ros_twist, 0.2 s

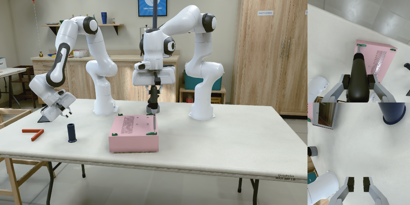R 435 -444 113, -21 58 -79, 57 -59 -58, 17. L 616 117 320, 2 1 -100, 34 -94 -1, 32. Camera 1748 316 617, -94 -17 -29, -17 99 -1

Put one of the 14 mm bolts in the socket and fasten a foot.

right_twist: {linear: {x: -0.050, y: -0.141, z: -0.023}, angular: {x: -0.10, y: -0.45, z: 0.51}}
right_gripper: {position: 0.014}
left_twist: {linear: {x: 0.000, y: 0.000, z: 0.000}, angular: {x: 0.00, y: 0.00, z: 0.00}}
left_gripper: {position: 0.000}
